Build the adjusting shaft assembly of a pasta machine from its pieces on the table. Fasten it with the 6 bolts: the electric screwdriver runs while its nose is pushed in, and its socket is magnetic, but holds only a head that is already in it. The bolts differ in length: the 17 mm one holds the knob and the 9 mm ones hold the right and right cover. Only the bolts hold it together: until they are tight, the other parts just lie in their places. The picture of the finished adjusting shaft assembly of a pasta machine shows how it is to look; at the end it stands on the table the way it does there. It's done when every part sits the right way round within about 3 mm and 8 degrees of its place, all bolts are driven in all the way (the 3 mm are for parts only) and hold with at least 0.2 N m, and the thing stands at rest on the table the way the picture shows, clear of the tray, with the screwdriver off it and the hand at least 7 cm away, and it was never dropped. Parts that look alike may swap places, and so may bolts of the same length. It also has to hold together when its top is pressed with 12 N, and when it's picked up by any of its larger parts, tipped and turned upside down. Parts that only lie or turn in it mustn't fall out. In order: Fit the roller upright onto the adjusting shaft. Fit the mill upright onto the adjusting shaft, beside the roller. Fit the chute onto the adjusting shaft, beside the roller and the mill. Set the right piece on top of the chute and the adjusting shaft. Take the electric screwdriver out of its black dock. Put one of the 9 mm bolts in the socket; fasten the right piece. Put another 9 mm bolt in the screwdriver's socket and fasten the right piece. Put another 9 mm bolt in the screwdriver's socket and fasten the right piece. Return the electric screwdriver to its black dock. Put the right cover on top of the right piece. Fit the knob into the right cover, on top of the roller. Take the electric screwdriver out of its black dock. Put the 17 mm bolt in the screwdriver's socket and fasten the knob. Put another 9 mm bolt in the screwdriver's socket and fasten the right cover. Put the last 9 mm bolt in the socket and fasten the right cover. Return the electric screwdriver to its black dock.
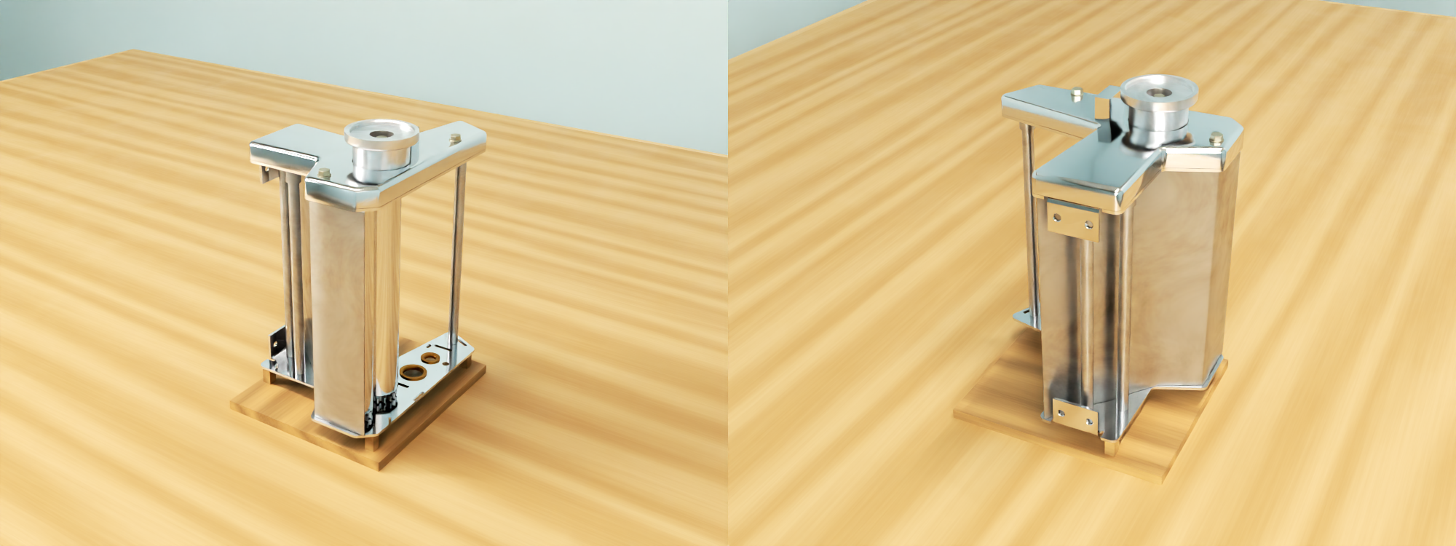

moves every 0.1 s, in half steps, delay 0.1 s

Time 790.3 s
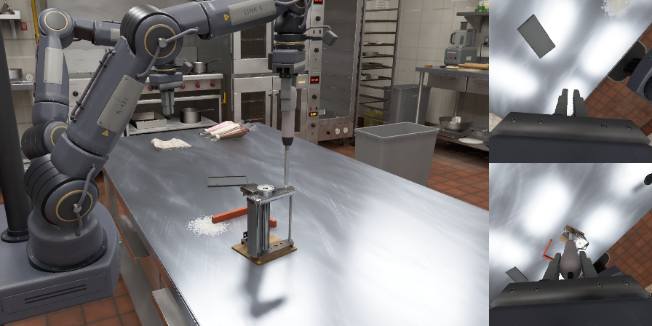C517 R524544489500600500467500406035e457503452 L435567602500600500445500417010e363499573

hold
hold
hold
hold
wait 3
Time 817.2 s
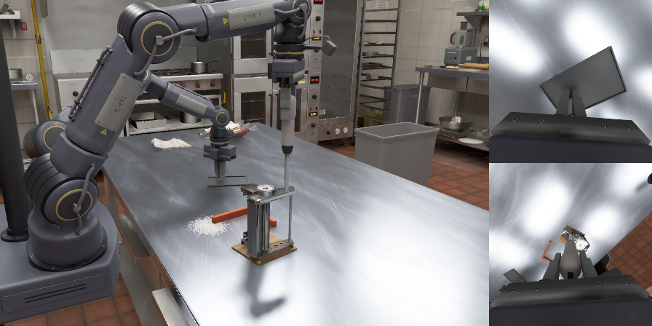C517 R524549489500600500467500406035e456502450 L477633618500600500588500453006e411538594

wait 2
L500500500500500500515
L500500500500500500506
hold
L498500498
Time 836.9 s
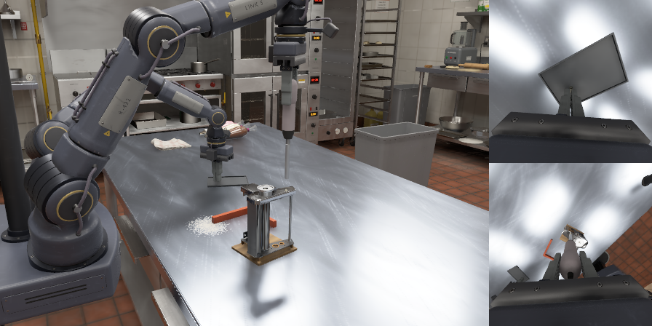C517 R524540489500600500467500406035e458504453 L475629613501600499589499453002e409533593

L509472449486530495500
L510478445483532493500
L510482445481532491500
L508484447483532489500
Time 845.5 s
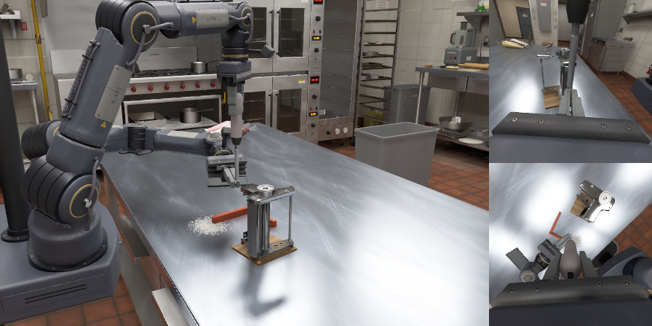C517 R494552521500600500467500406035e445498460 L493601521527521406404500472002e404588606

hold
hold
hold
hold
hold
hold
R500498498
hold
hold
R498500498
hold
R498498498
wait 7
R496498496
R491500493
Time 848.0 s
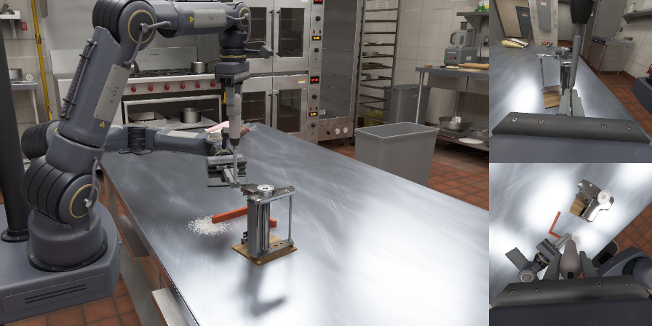C517 R493553520501600500467500406035e444497458 L493601521527521406404500472002e404588606

R506500504
R506500500 L498496498
R506500494
R501500492
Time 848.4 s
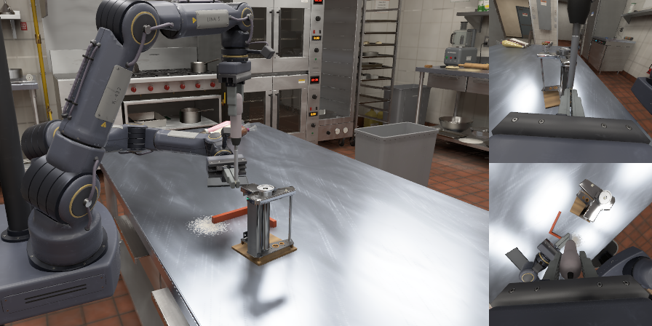C517 R494553521500600500467500406035e445498460 L493601521527521406404500472002e404588606

R497500492
R492500495
R492500497
R496500502
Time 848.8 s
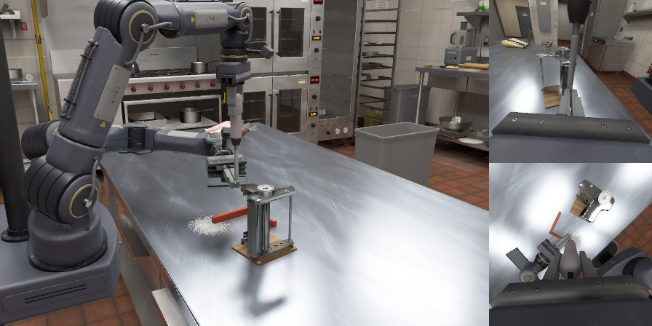C517 R493553520501600500467501406035e444497459 L493601521527522406404500472002e404588606

R500500504
R500500502
R498500496502490500500
R498500496502458500500
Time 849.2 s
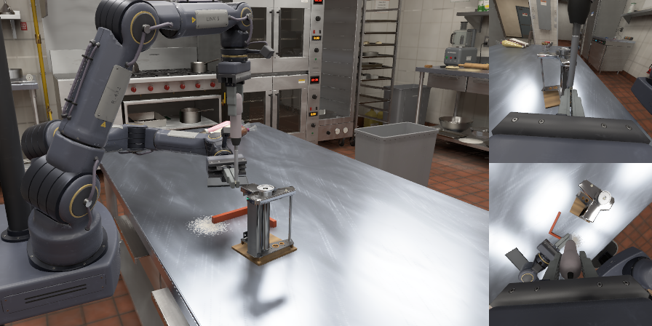C517 R493553521500600500467500406035e444498460 L493601521527521406404500472002e404588606

R498500498500428500500
R498502500500416500500
R498502500500412500500
R498500498500412500500
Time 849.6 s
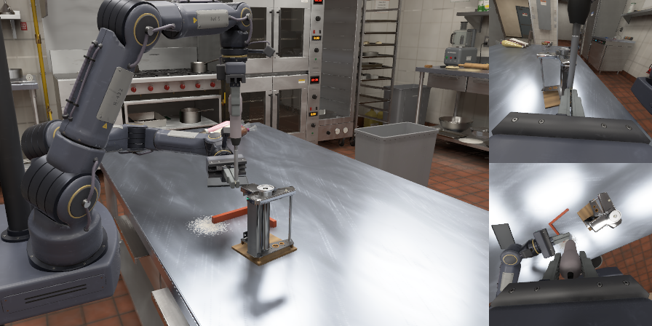C517 R493553521500600500523500403035e446498457 L493601521527522406404500472002e404588606

R498500498500410500500
R498500498500412500500
R498500498500424500500
R498500498500464500500
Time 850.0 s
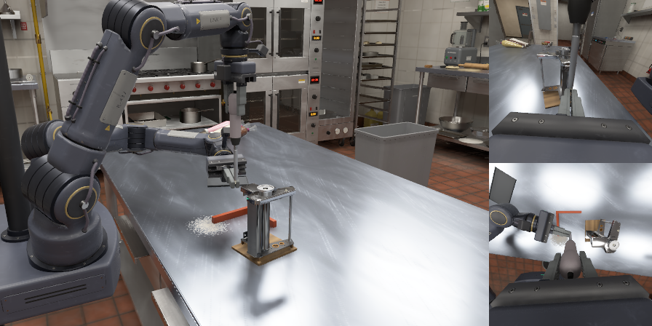C517 R493552521500600500571500429035e448499456 L493601521527522406404500472002e404588606

R498502498500502500500
R498502496500522500500
R500502496500522500500
R500500496500508500500
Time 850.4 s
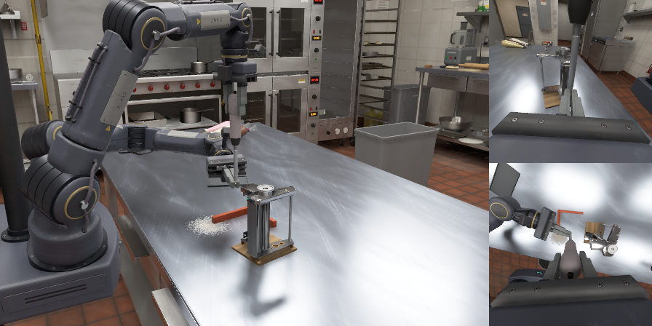C517 R493553521500600501571501430035e449499456 L493601521527522406404500472002e404588606

R498500498500496500500
hold
hold
hold
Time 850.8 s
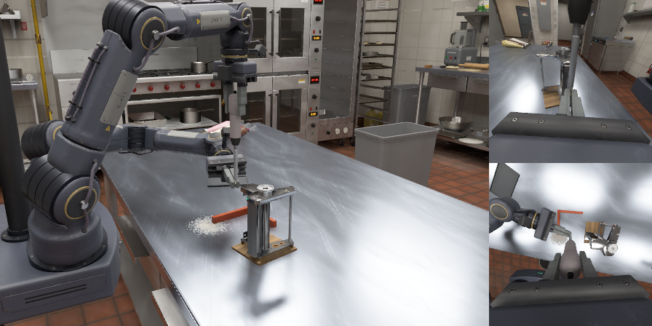C517 R493553521500600501572501430035e449499456 L493601521527522406404500472002e404588606

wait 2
R502500494
R503498490
R501498488
R495498490
R492498499
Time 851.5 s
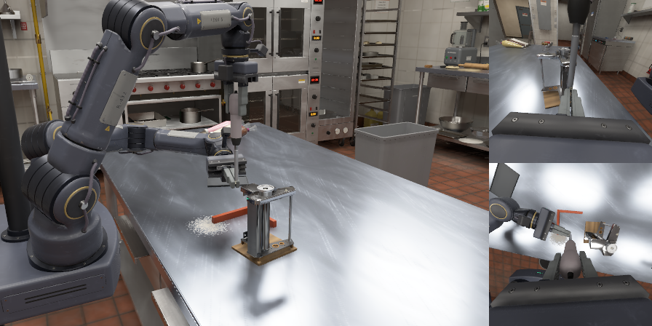C517 R494552520500600501572501430035e449499455 L493601521527521406404500472002e404588606

R490500505
R495500508
R501500508500500500500
R504498504
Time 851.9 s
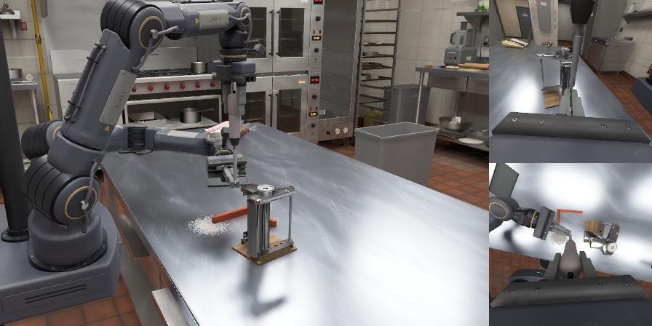C517 R493552521500600500571500430035e448498455 L493601521527521406404500472002e404588606

R506498498
R503498492
R501500488
R495500492
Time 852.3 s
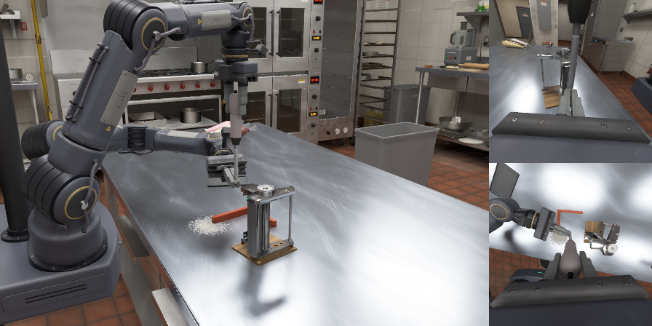C517 R494552521500600501571501430035e449499456 L493601521527521406404500472002e404588606

R492500499
hold
R498498500500502500500 L500498500
R500498500500528502500
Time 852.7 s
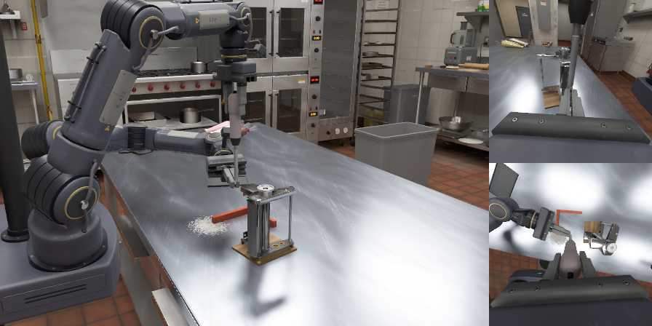C517 R493552520501600500571500430035e448498455 L493601521527521406404500472002e404588606

R500498500500562502500
R498500500500582500500
R496500498500588500500 L498496498
R496498498500588500500
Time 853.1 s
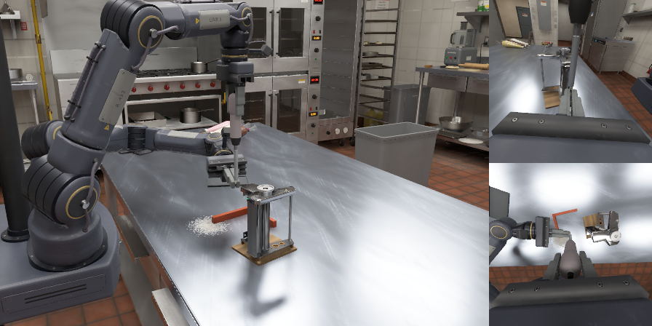C517 R493553521500600500542500409035e447498457 L493601521527521406404500472002e404588606

R498498498500588500500
R498500500500590500500
R498500498500584500500
R498500498500554500500
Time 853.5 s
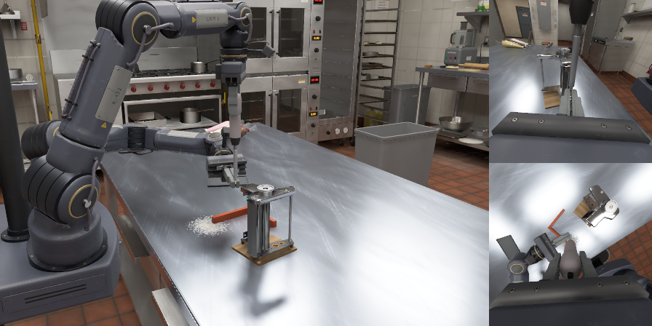C517 R493552521500600500473500404035e444497459 L493601521527521406404500472001e405588606

R500500498500512500500
R500500498500484498500
R500500496500474498500
R498500496500486500500
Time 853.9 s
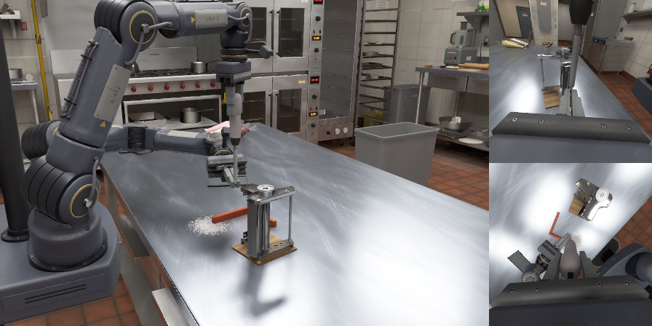C517 R493553521500600500463500407035e444497459 L493601521527521406404500472002e405588606

R498500496500502500500
hold
R498500498500504500500
hold
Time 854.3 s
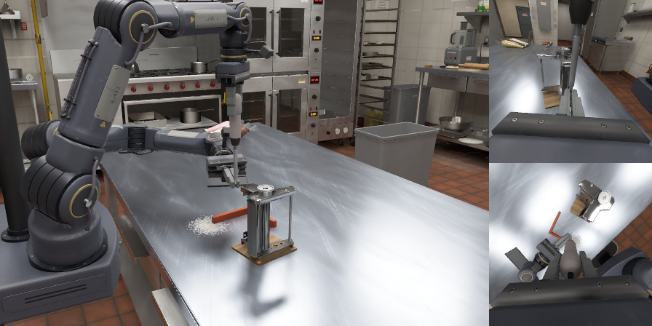C517 R493553521500600500467500405035e444497459 L493601521527521406404500472002e405588606

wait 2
R498498498
R498494498
R498490496
R498486496
